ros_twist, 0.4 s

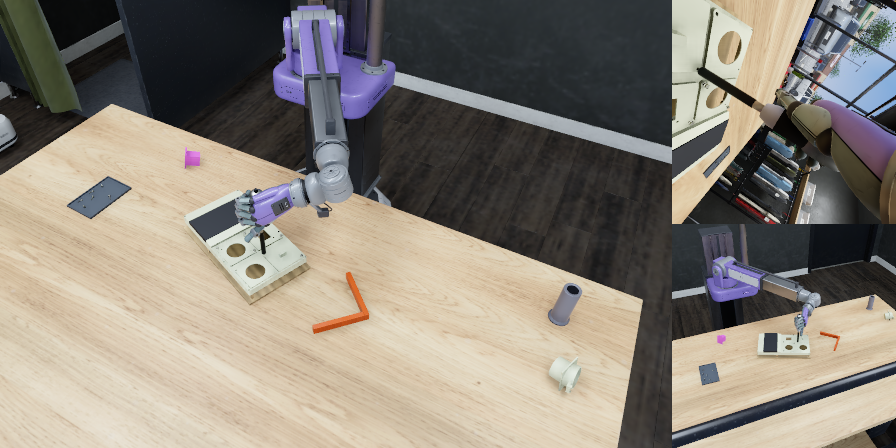R 745 205 186, -8 -96 -26, 99 -6 -10, 0, tips 65 96 79, 21 44 85, 5 35 81, -11 33 77, -28 41 74. Base. Camera 1430 808 1021, -63 -33 -71, -47 88 1

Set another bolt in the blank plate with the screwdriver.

twist: {linear: {x: -0.002, y: 0.000, z: 0.006}, angular: {x: 0.00, y: 0.00, z: 0.00}}
gripper: {position: 0.000}
thumb: {thumb_x: 0.000, thumb_y: 0.000, thumb_z: 0.000}
index: {index_x: 0.000, index_y: 0.000, index_z: 0.000}
middle: {middle_x: 0.000, middle_y: 0.000, middle_z: 0.000}
ring: {ring_x: 0.000, ring_y: 0.000, ring_z: 0.000}
little: {little_x: 0.000, little_y: 0.000, little_z: 0.000}
cmd_vel: {linear: {x: 0.000, y: 0.000}, angular: {z: 0.000}}
